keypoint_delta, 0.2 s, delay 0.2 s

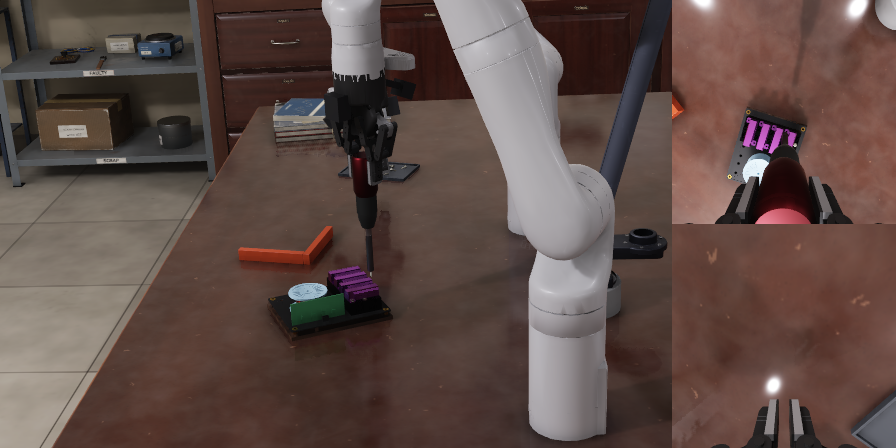R 45 695 2107, 15 96 -22, -13 24 96, 8. L 8 525 1574, 1 100 3, 60 2 -80, 38. Camera 1524, -2 36 93, 100 7 0

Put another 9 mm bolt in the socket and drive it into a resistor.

R538503566458514534489503541 L500500497496500508505501490
